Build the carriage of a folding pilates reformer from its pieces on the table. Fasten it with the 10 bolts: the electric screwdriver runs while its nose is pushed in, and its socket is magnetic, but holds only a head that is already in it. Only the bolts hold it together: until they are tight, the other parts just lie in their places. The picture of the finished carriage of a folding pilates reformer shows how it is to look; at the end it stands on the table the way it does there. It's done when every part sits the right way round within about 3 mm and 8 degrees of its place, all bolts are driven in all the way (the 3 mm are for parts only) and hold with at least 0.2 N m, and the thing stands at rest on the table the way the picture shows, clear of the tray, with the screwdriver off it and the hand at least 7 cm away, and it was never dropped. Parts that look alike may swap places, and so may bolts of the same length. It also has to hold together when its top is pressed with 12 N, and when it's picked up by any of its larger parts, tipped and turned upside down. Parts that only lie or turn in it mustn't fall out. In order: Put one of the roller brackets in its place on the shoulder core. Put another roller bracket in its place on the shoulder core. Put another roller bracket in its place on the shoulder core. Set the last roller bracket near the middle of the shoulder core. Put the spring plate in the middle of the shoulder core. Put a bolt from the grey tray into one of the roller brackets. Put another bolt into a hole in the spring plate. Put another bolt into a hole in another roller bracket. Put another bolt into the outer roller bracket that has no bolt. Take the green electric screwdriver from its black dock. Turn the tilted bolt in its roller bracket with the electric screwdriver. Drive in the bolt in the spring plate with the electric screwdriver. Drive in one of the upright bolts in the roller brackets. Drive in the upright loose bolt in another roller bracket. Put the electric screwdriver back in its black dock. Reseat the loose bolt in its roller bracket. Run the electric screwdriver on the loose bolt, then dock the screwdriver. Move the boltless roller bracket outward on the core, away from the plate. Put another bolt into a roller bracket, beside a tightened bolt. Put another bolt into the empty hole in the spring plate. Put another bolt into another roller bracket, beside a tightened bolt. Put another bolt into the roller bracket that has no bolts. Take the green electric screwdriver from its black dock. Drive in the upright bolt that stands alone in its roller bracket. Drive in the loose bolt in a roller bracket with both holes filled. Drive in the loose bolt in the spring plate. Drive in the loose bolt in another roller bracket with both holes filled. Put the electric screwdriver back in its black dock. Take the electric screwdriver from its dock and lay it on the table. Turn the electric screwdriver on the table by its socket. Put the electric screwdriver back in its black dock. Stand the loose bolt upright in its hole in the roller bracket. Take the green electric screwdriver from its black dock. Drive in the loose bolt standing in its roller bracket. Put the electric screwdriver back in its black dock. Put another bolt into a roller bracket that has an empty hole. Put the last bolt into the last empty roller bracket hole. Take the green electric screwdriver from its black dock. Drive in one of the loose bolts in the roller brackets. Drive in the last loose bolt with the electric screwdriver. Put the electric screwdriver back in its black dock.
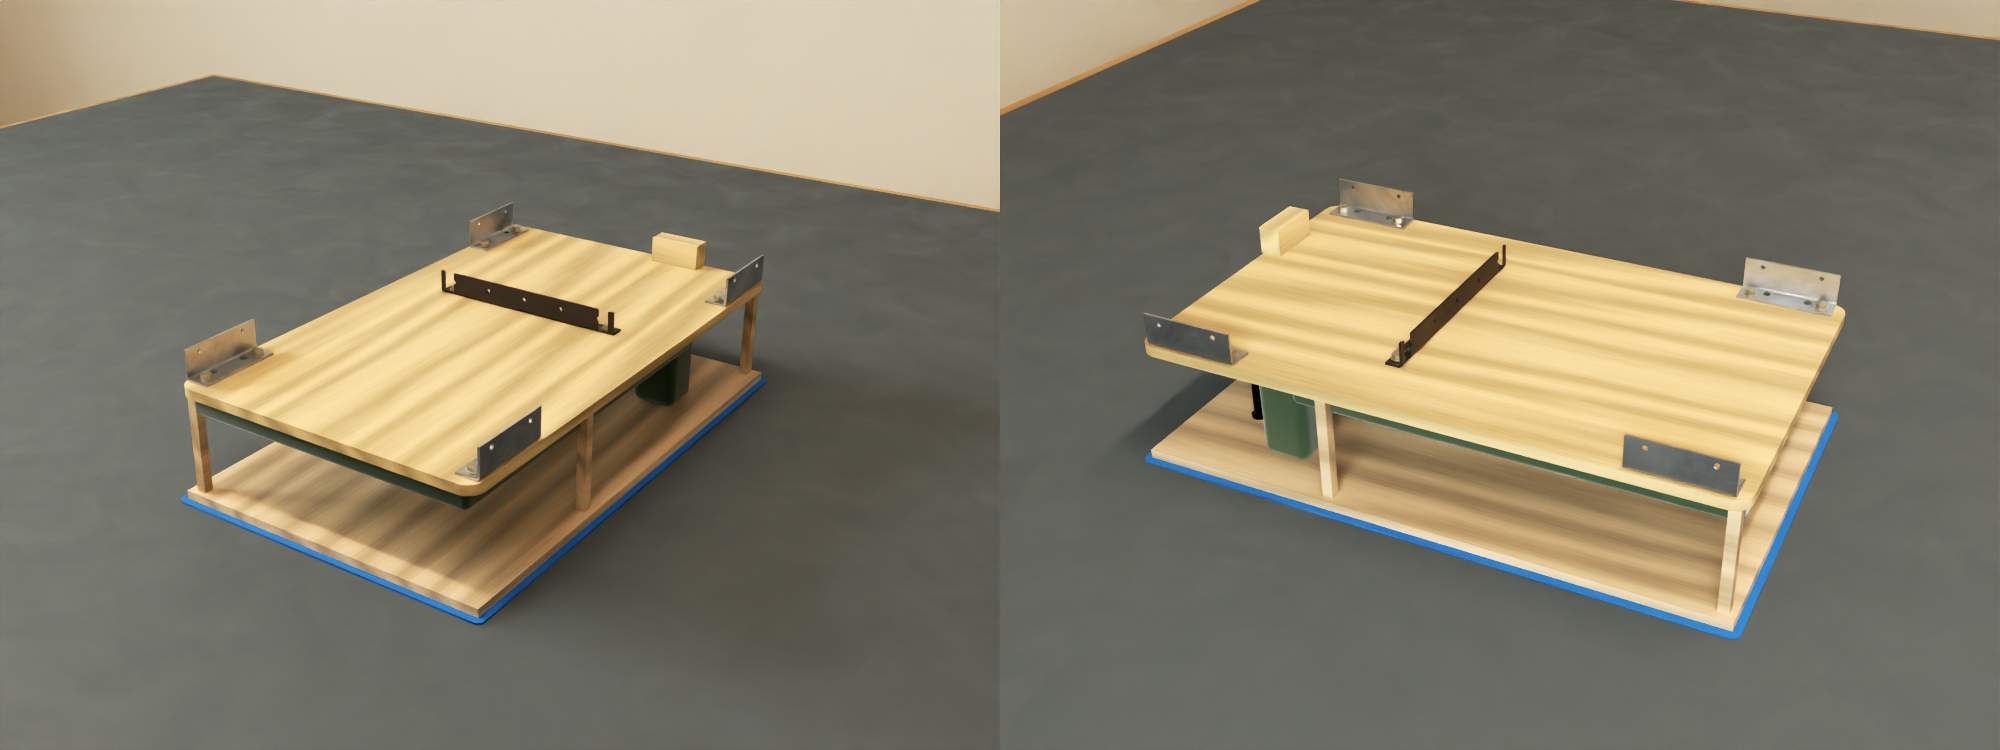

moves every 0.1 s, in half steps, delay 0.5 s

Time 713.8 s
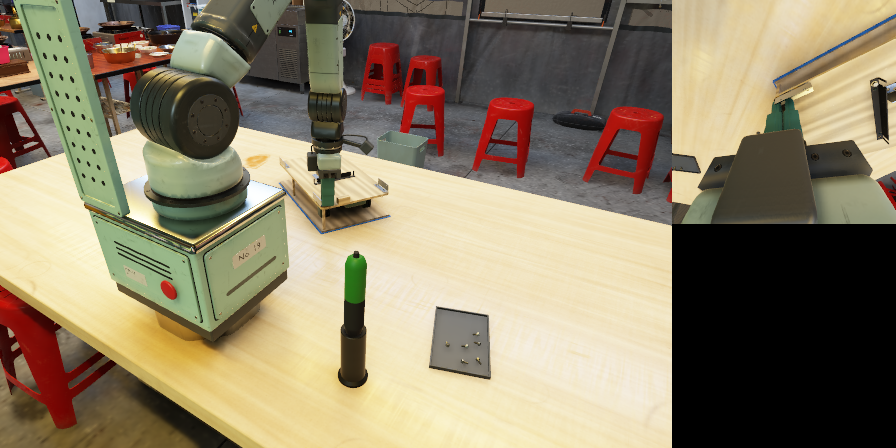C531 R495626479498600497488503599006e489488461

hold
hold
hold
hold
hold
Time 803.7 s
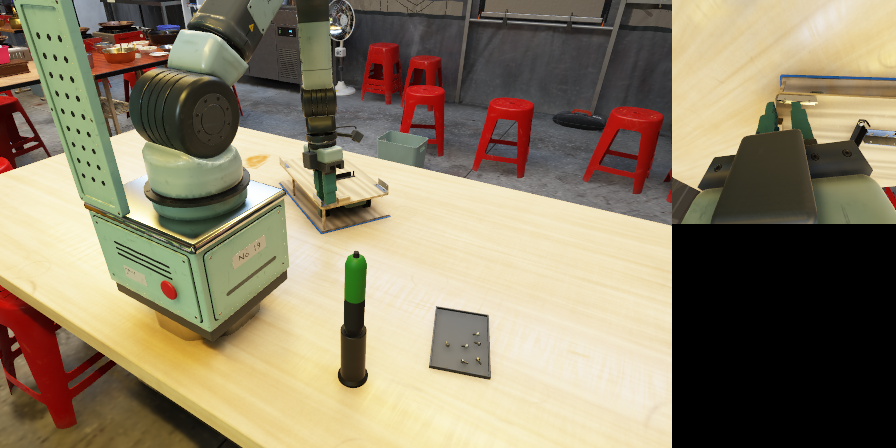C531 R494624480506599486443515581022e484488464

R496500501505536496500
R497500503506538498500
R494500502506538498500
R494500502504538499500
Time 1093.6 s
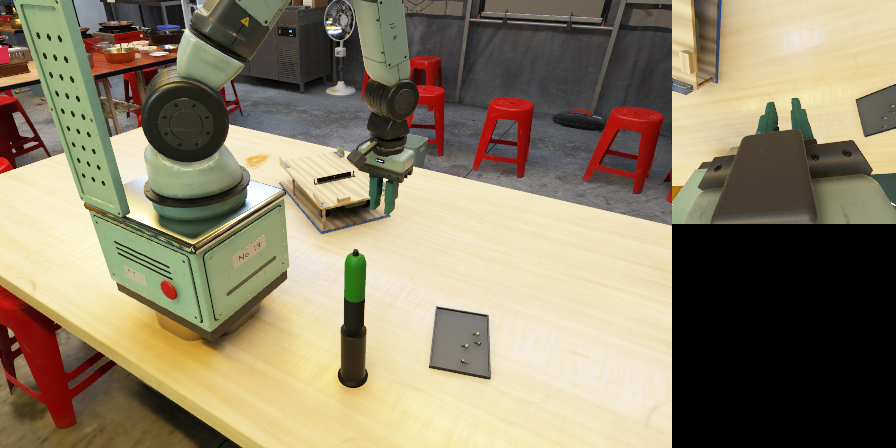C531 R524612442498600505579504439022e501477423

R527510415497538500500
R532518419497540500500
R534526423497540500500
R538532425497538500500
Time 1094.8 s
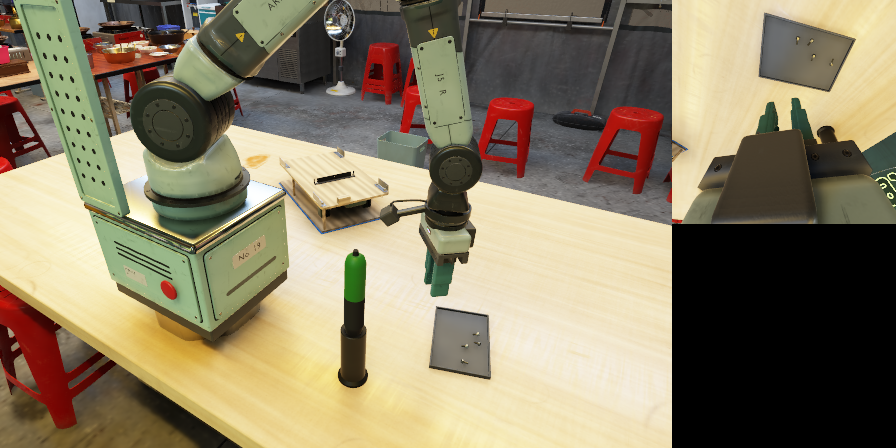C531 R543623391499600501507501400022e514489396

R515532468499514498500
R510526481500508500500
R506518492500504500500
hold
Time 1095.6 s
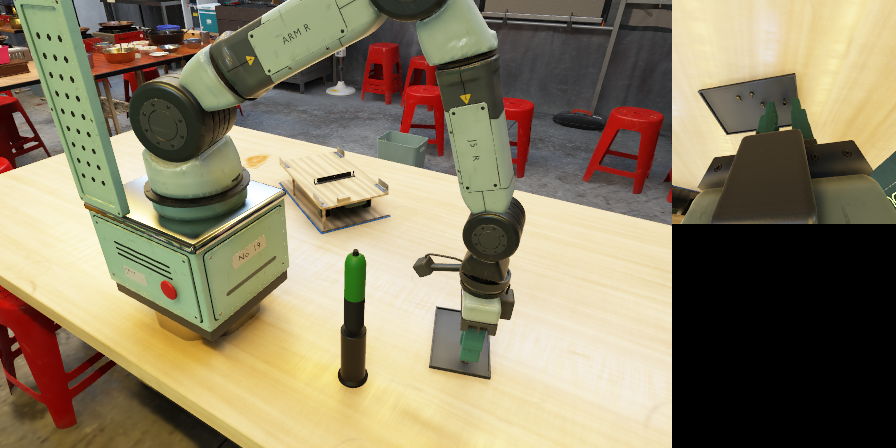C531 R552637372500600500474500403022e522504386

R500502500
hold
hold
hold
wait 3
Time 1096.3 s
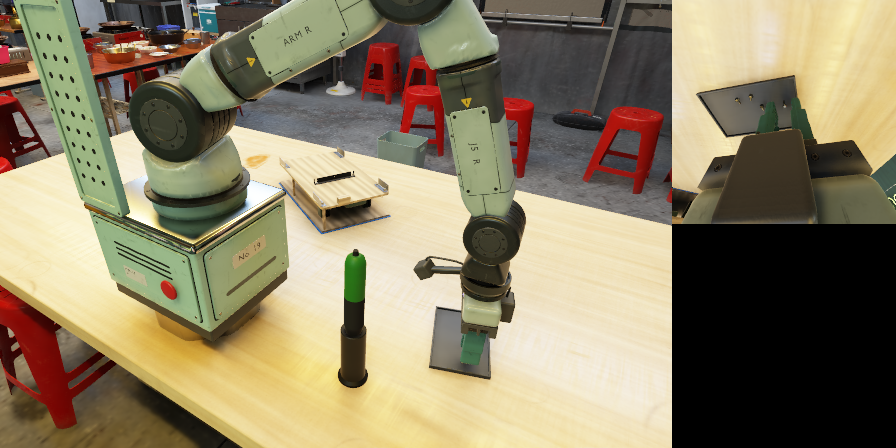C531 R552637372500600500474500403022e522504386

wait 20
R500500500500500500489
R500504500
R502508499
R502512499
R502512499
R500512500
R500512500
R501514502
R501512502
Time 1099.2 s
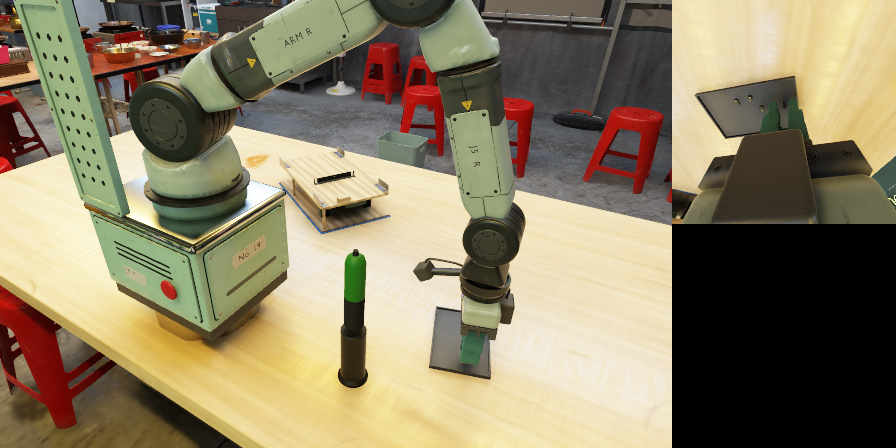C531 R553639372500600500474500403011e523505385

R500508500
R499506498
hold
hold
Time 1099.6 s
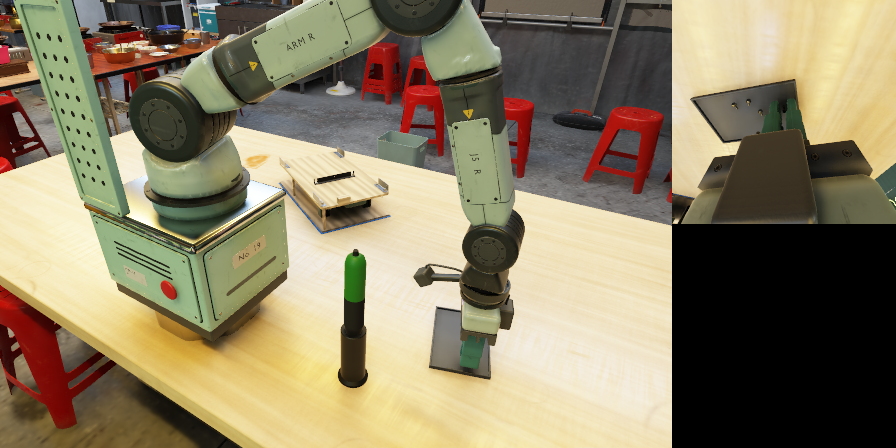C531 R553641372500600500474500403011e524508385

R500500500500500500489
hold
hold
hold
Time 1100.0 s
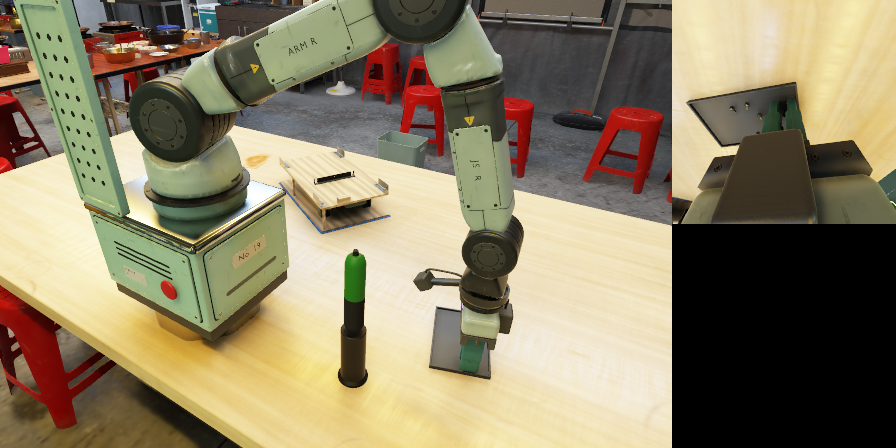C531 R553643372500600500474500403011e524509385

hold
hold
hold
hold
hold
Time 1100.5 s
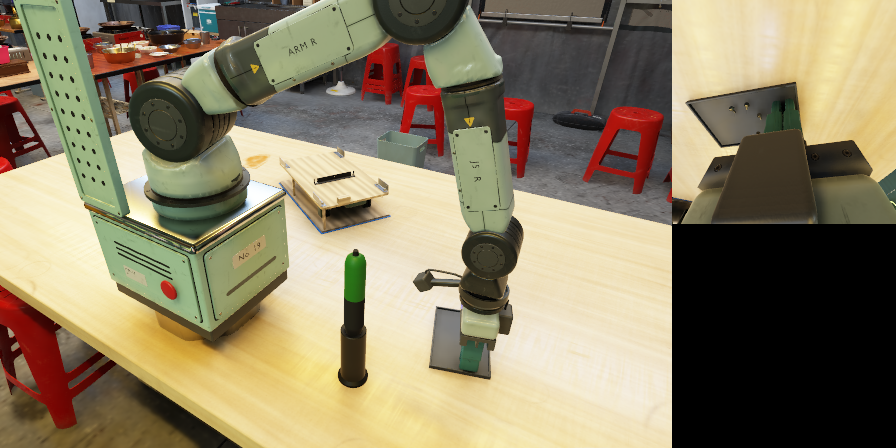C531 R553643372500600500474500403006e524509385

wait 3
R500496500
R500490500
R500488500500494500500
R500488503500488500500
R500492503500478500500
R500496503500470500500
R498500501500466500500
R498502501500464500500
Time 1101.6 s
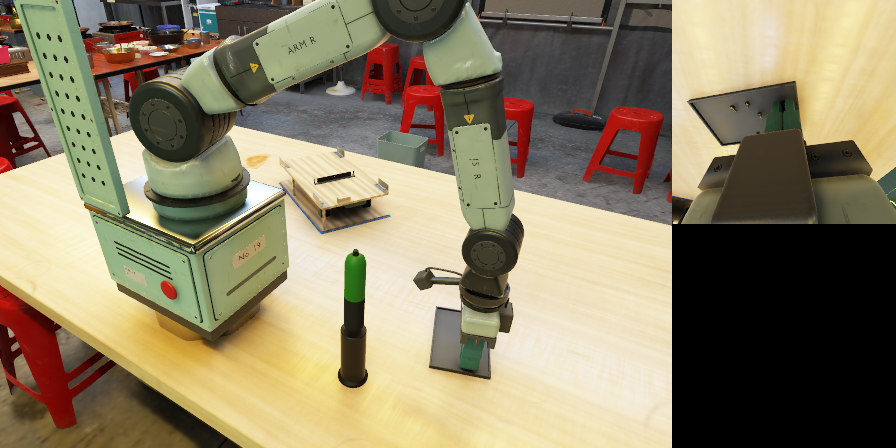C531 R553641372500600500476500403006e524507385

R500502503500464500500
R500500503500464500500
R498498501500464500500
R498498501500464500500
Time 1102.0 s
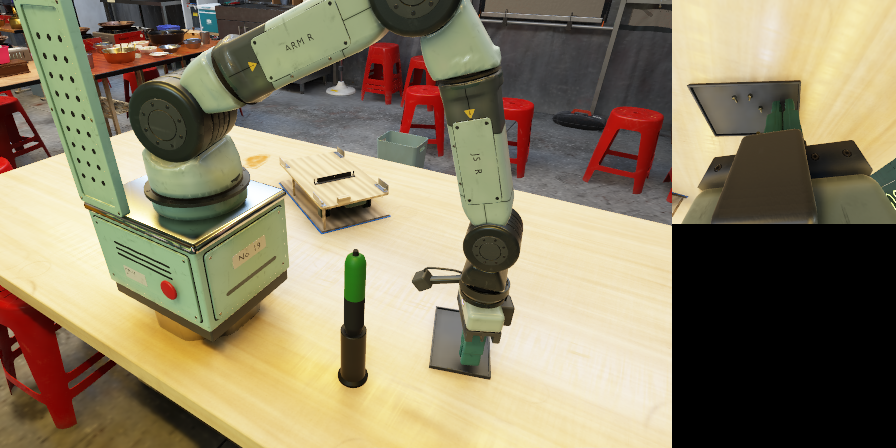C531 R553640372500600500495500400006e523506384

R500500503500464500500
R501500502500464500500
R498500501500466500500
R498498501500464500500
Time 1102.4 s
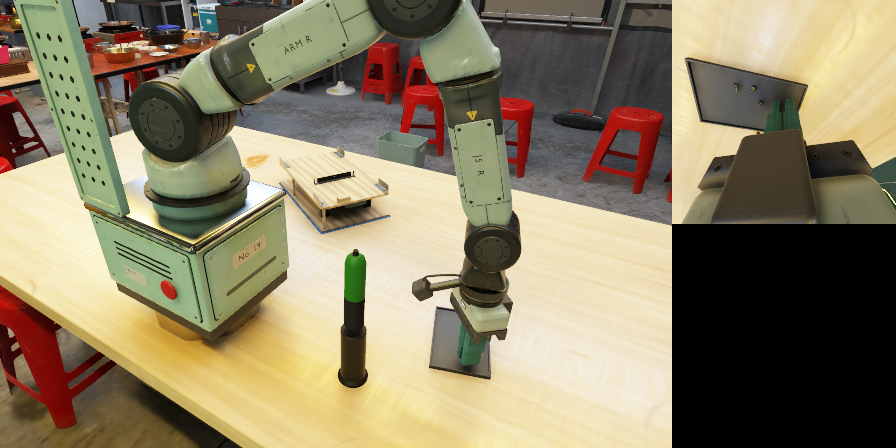C531 R552640373500600500521500402006e522506382

R500500503500464500500
R500500503500466500500
R500502503500470500500
R498504501500476500500
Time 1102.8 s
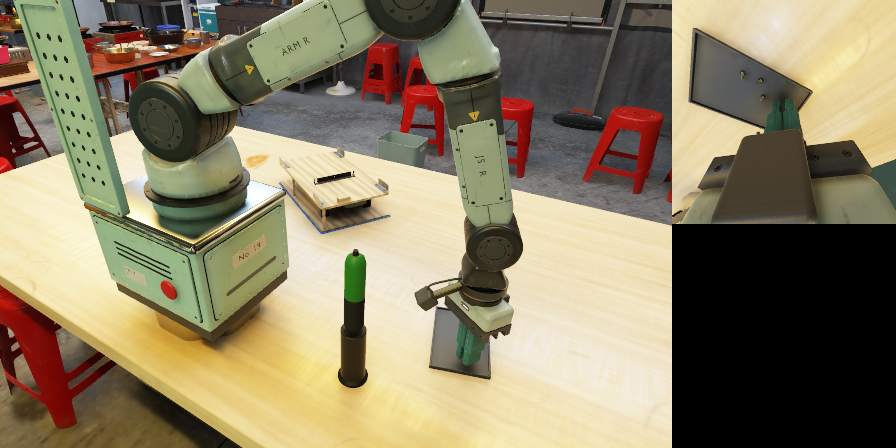C531 R552640373500600500546500411006e522506380

R498508501500486500500
R498510501
R500510500
R500508497500500500514
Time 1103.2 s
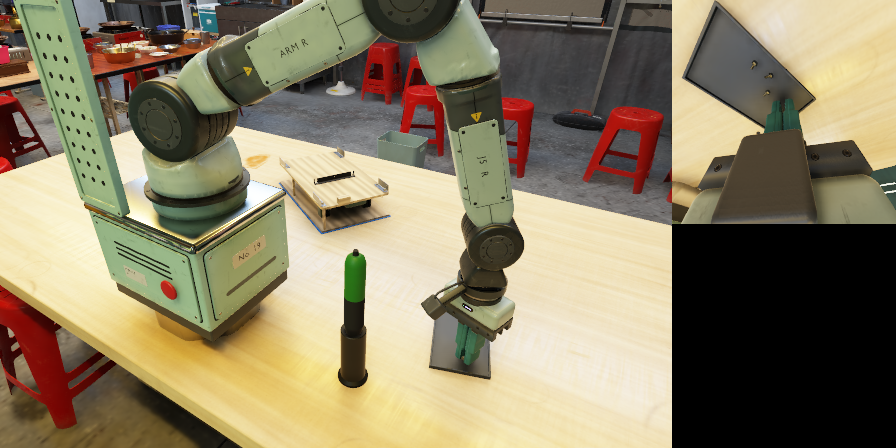C531 R552640374500600500566500425006e521506378

R502504499500500500505
hold
hold
hold
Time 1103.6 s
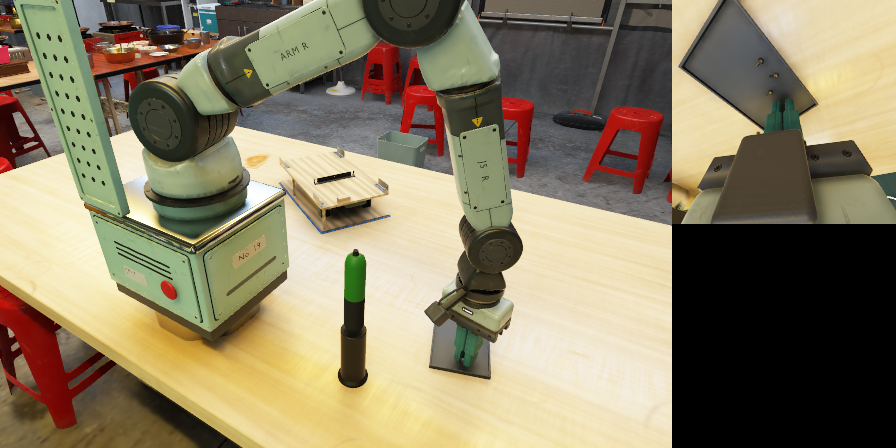C531 R552642374500600500571500429006e522508378

R500496500
R500490500500500500529
R503480503
R505472506
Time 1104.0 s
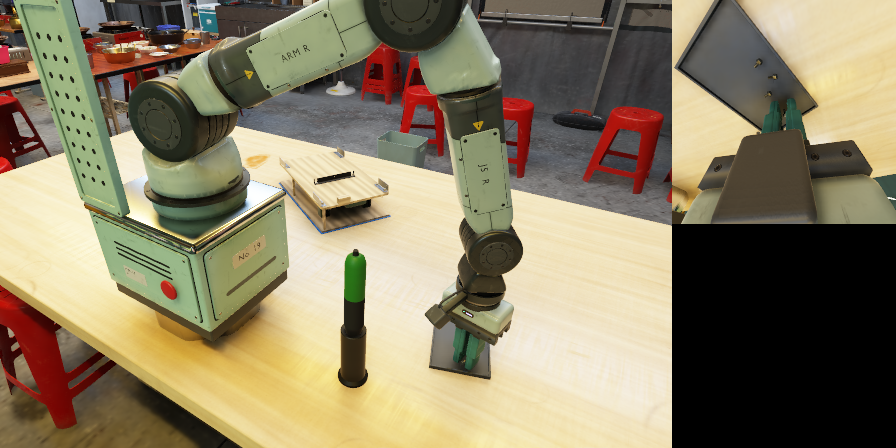C531 R552643374500600500571500429011e522508378

R508464509
R511460512
R511466509
R508476506
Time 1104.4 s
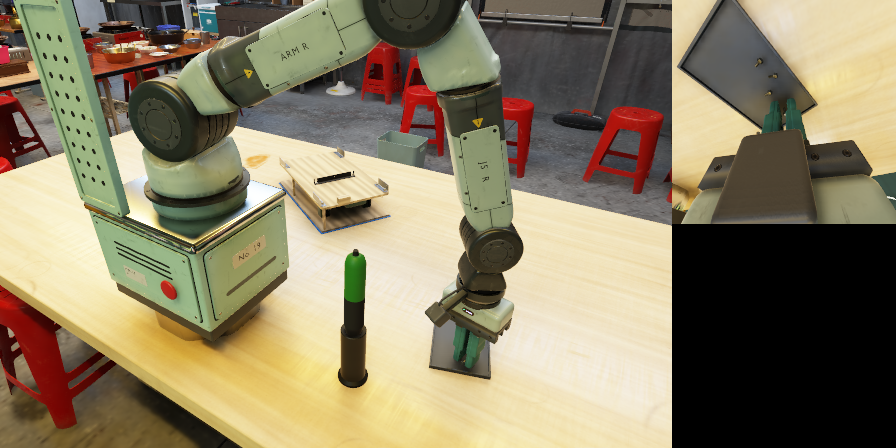C531 R552641374500600500571500429016e521506378

R504488502
hold
hold
R500500500
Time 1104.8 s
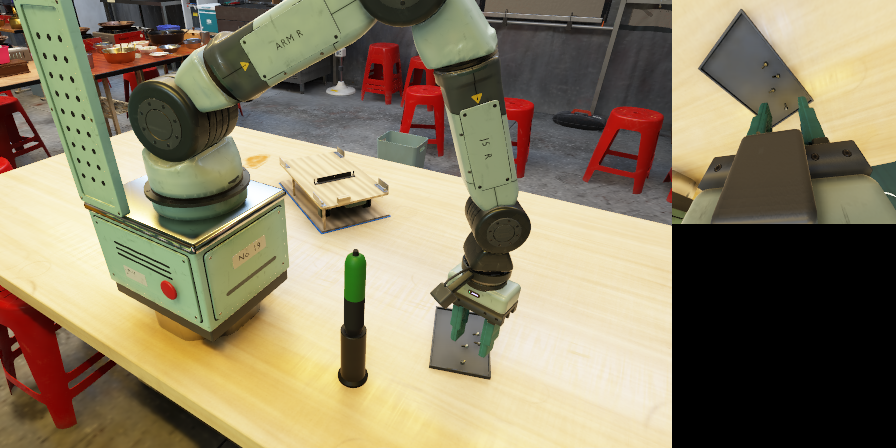C531 R554633376500600500571500429040e519501380

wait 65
R500494500
R500488500
R500480500500502500500
R500476500503504500487
R504472499506510500500
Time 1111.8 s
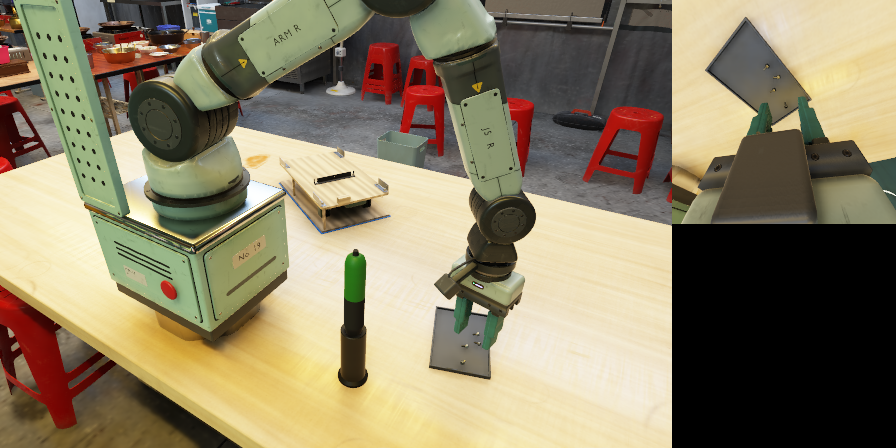C531 R555632376500600500571500429040e518500380

R507468496507516499500
R512472495511524498500
R516480494514530498500
R519486491516532500500
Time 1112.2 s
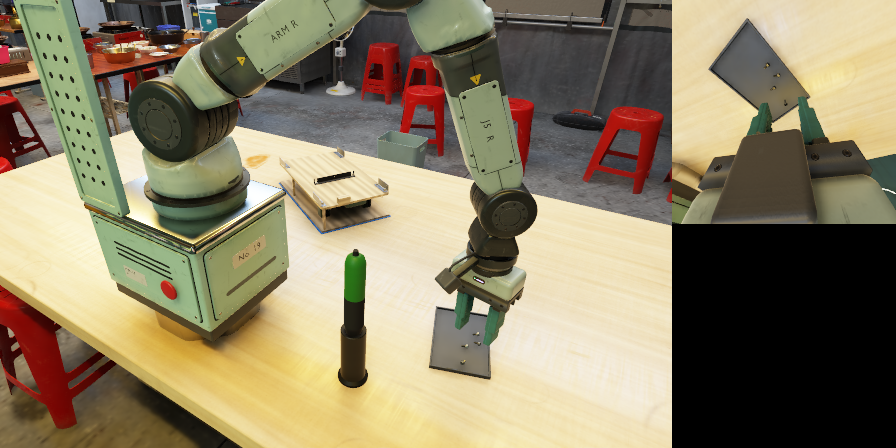C531 R555628376500600501570500428034e516497380

R520488493516532500500
R520488493517534501500
R522488492517534501500
R519488491518534503500
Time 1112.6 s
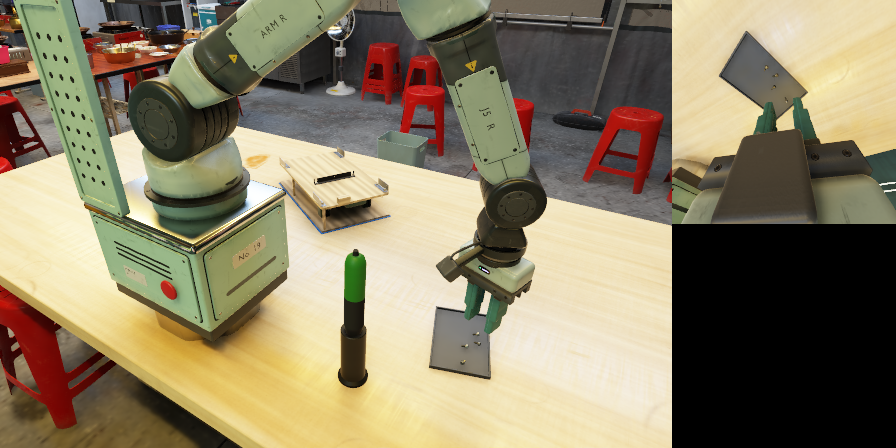C531 R557622375502600508557506418027e512495375

R518486493517532504500
R518486493517532504500
R520486493517532504500
R520486493518532505500
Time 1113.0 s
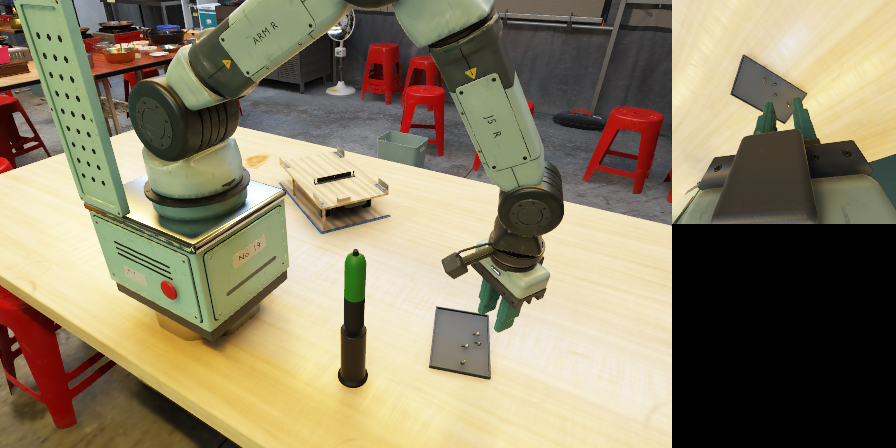C531 R561620374504598519536516408027e510497369

R522488494517530507500
R520488493517530507500
R519488491515530505500
R518488490517530507500
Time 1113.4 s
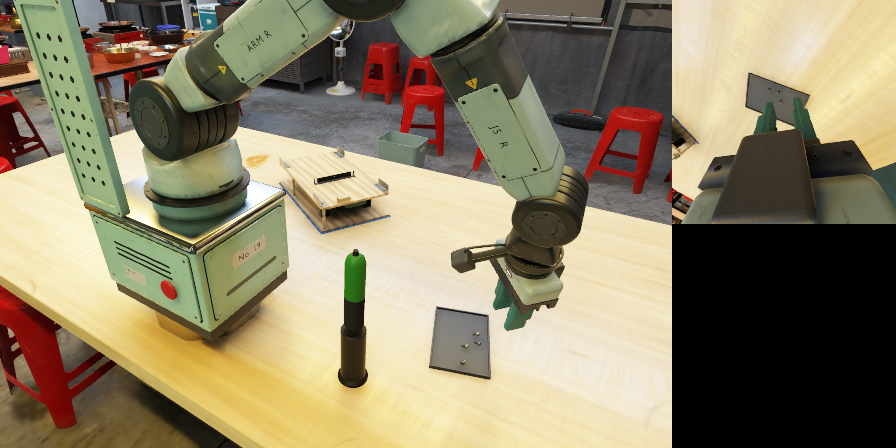C531 R565617372507595529513528405027e509499364

R518488493517530507500
R518490493517530507500
R518490493518530508500
R513492494518530508500
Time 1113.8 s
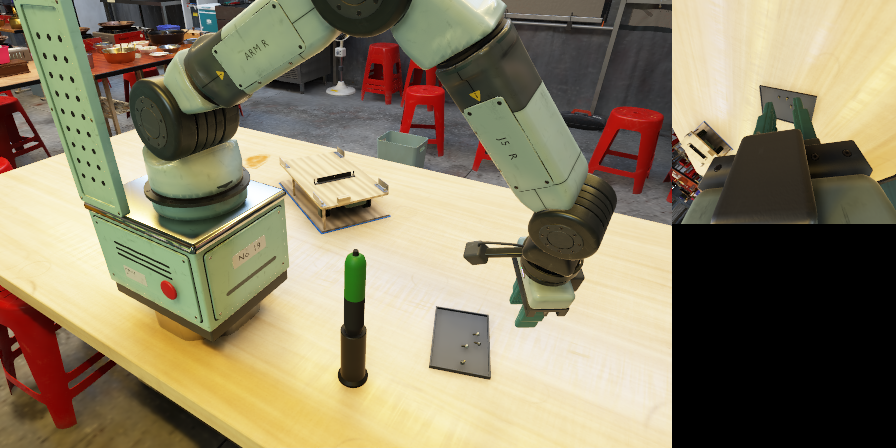C531 R570614371510592539491539409027e508501360

R506496495516530510500
R500502497516528510500
R492506499518528508500
R487510503518528508500
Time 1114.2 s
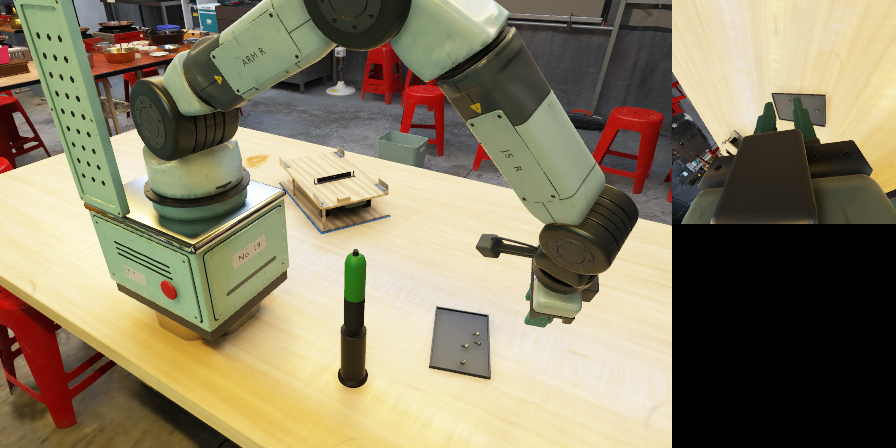C531 R573612369514587547469549418027e508504357

R484514506516528510500
R482514507518528511500
R481514506518528511500
R481514506519528510500
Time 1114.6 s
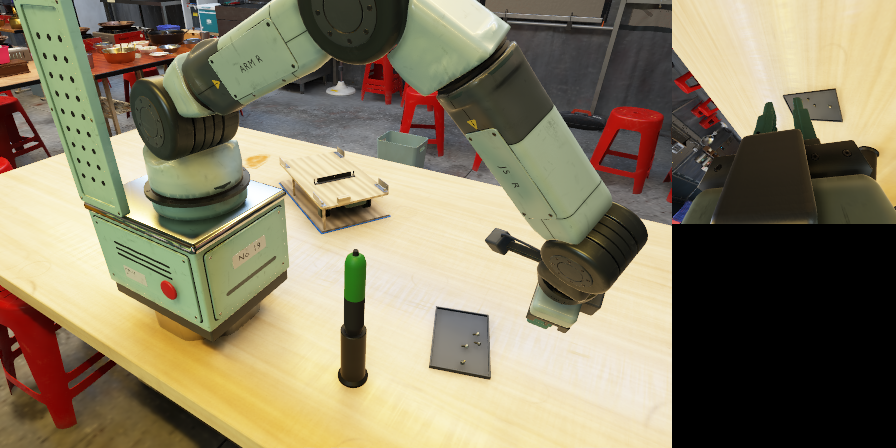C531 R573612369519582554450555433027e507506354

R484514506519528510500
R483514504519528510500
R486512505518526511500
R486514502518526511500
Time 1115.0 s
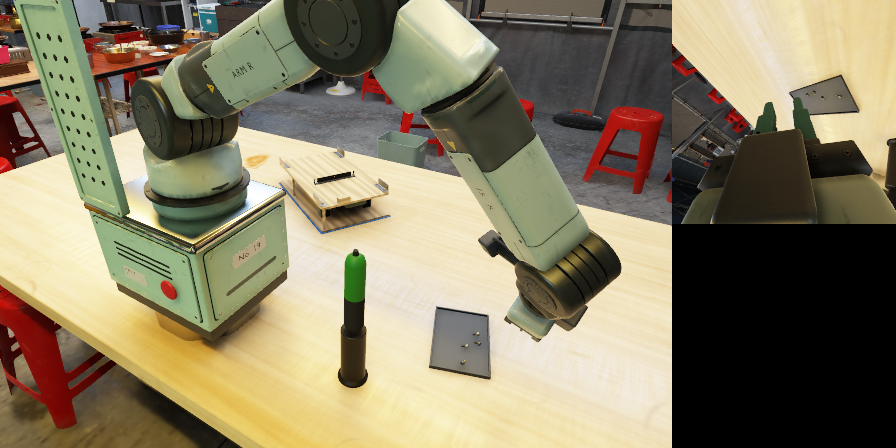C531 R570615370525577559434558452027e504508350

R486512502519526510500
R483514502520528511500
R486512505520526511500
R484512506520526511500e477522470
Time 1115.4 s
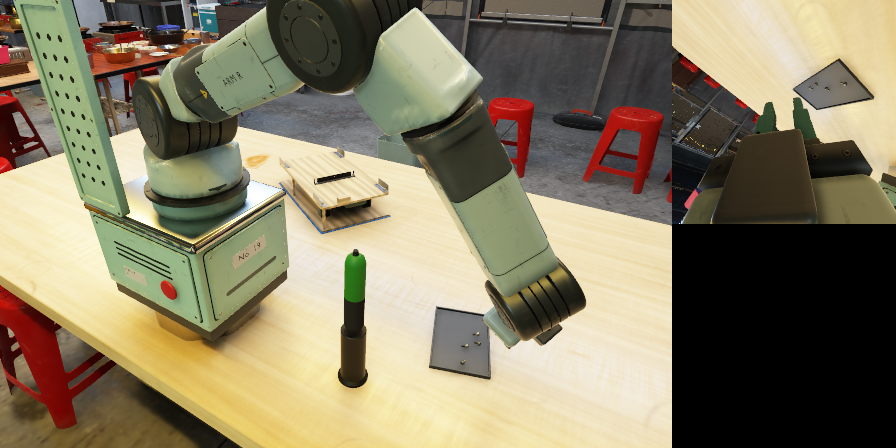C531 R566617371531571563422557475027e501510345

R483512504522526510500
R481514503523526511500
R483514502523526511500
R483512502523526511500
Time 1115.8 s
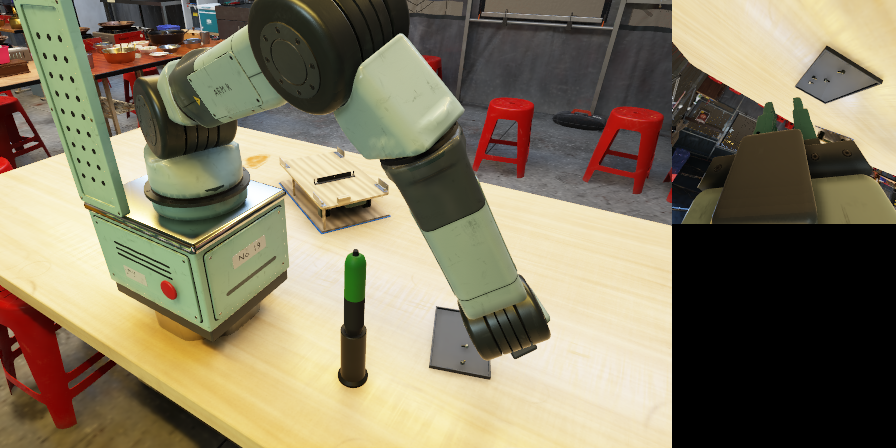C531 R563620371538564566415553498027e498514341

R483510502523524511500
R483512502525524510500
R484512500526524512500
R484514503526524512500
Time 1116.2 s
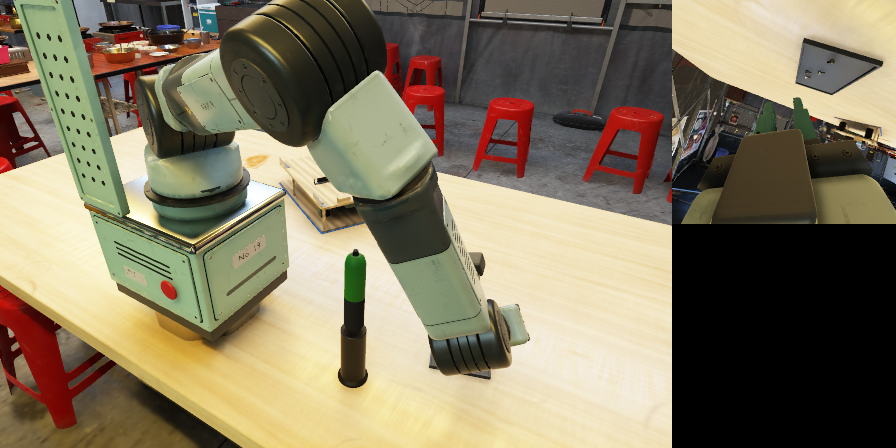C531 R560623372546557568413544522027e492519335

R486514502526524512500
R484516500526524512500
R484518503528522510500
R486520502526518509500
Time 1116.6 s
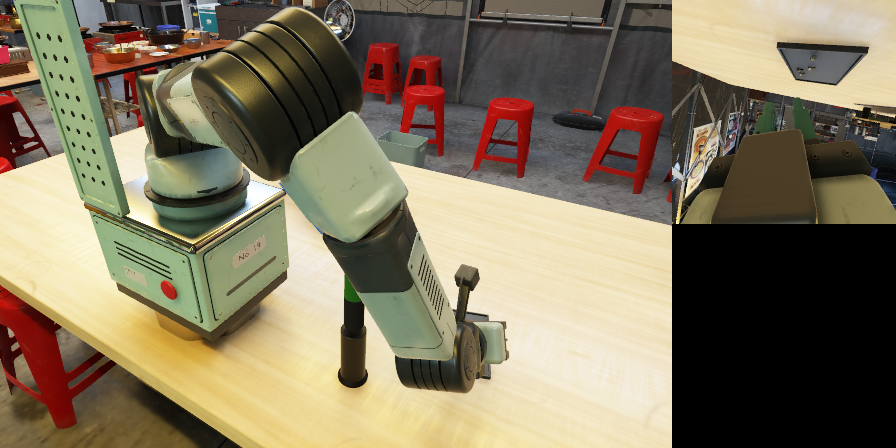C531 R556625372554549569416530545027e488524330

R489522502521516508500
R490526501517512507500
R494524502512508505500
R498520501
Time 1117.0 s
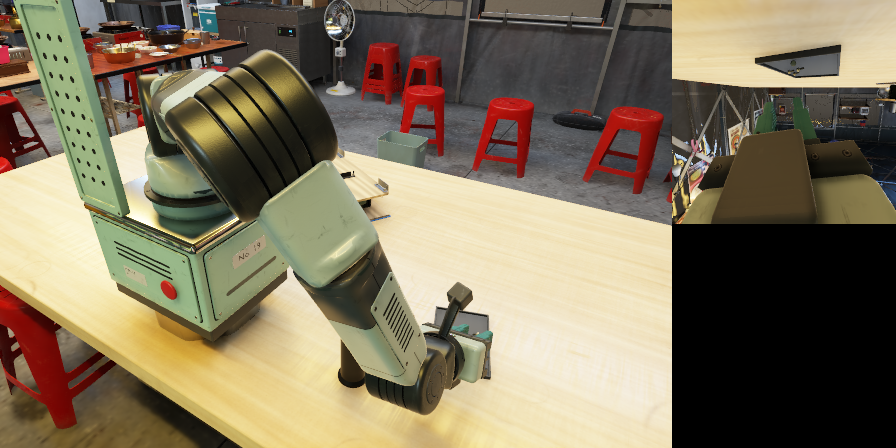C531 R553629373562541567423513562027e483531325

R500514500
R500508500
hold
hold
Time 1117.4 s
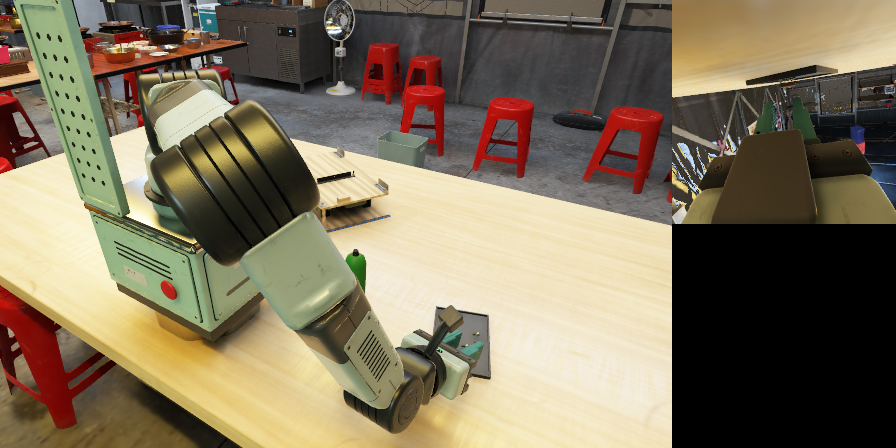C531 R551633373566535567429501570027e481539323

hold
hold
hold
hold
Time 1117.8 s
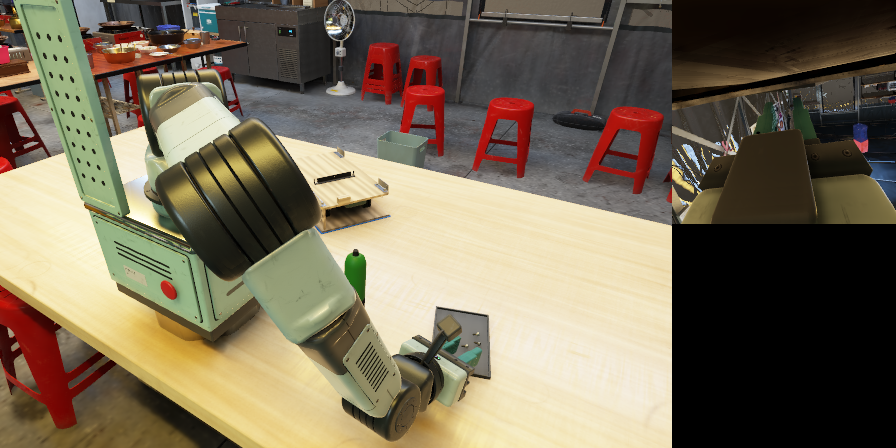C531 R551635373566535567429500570027e481540323

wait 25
R500500500500500500484
R500502500
R500506500
R500510500
R502512499
R502512499
R502512499
R502508499
R500504500
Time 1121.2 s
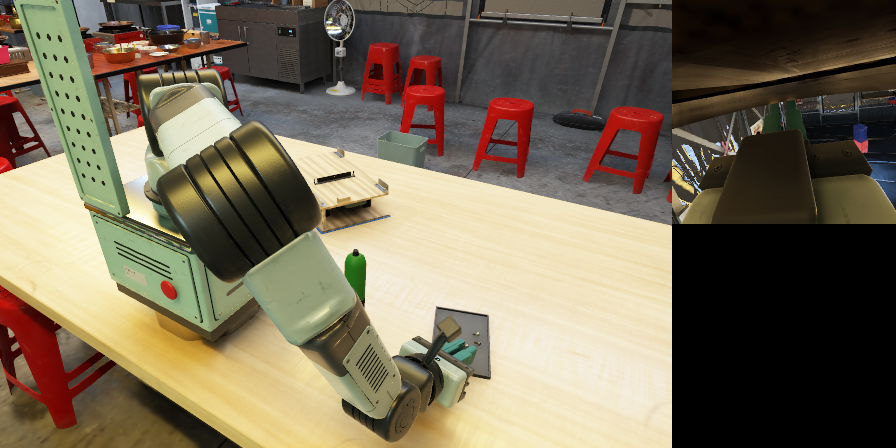C531 R551637373566535567429500570011e481541323

hold
R498502501500502500489
hold
R500500500
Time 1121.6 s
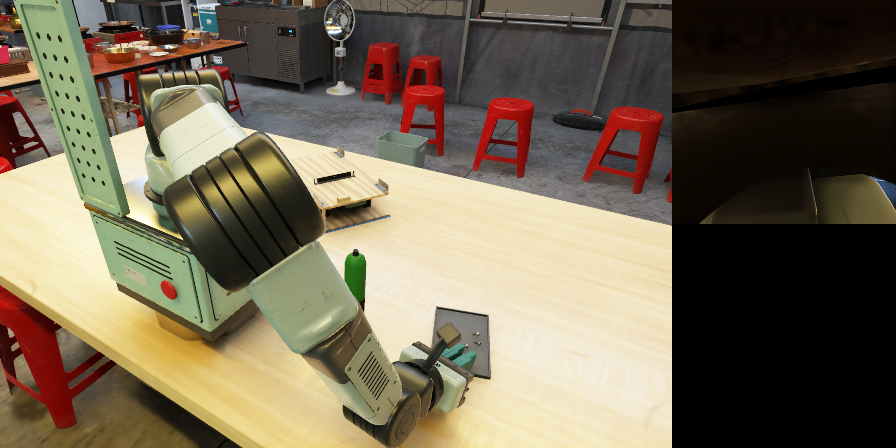C531 R552639373566535567429500570011e482544323

hold
hold
hold
hold
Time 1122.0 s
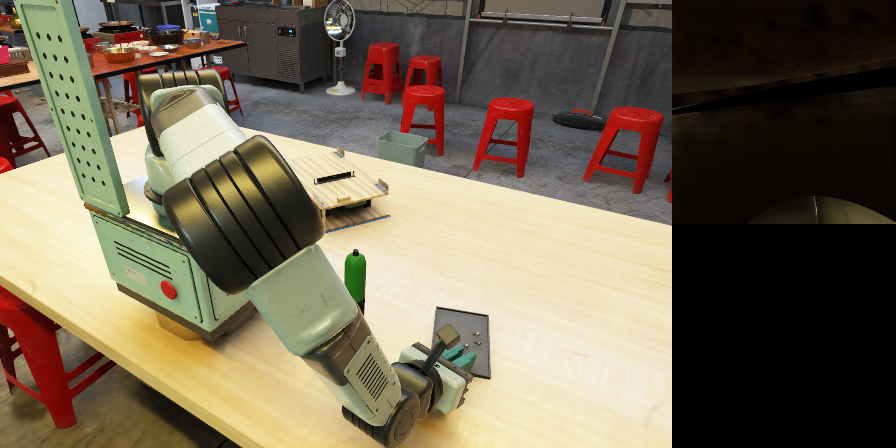C531 R551639373566535566429500571011e481544323

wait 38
R500494500
R500488500
R498480501500498500500
R501474504497496500500
R505470509493494495500
R508472515488490492500
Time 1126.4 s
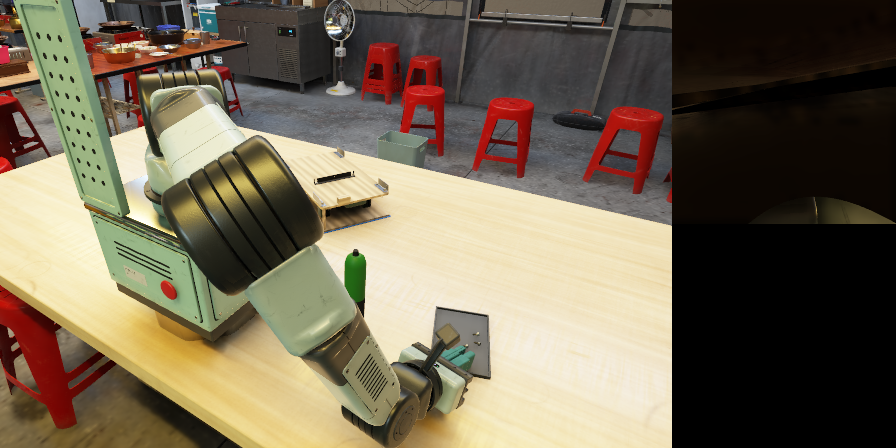C531 R551639373566535566429500571006e481544323

R509476519482484489500
R511480525480480486500
R512484526478478484500
R514486528477476483500
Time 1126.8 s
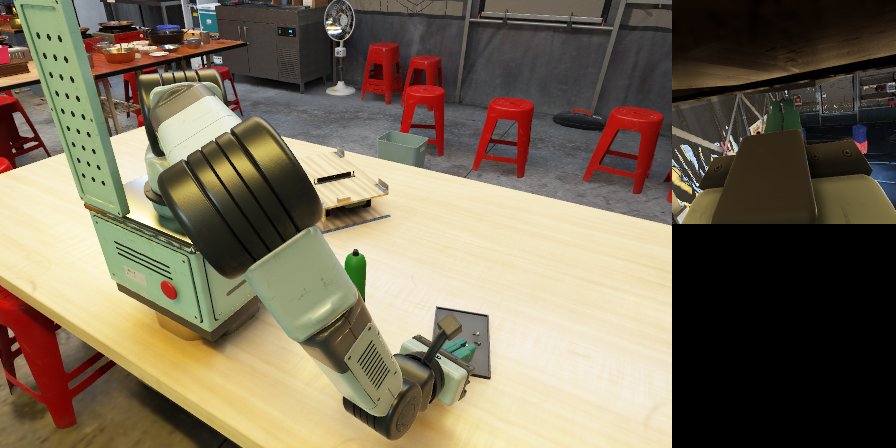C531 R552634374565536567428503569006e481538324

R512486529476474481500
R512486529476474481500
R514484528477476483500
R514482528478476484500
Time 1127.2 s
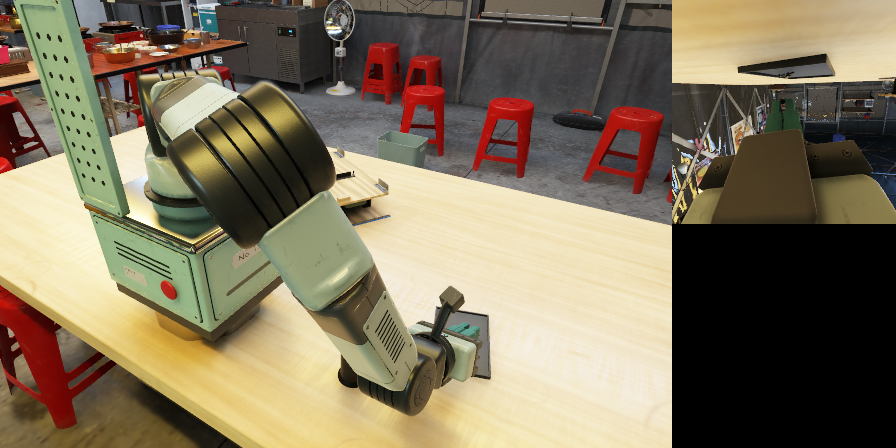C531 R554630379560539570420519558006e485533326

R514484528480474483500
R514486528480474480500
R515486529480474480500
R514482531481472482500
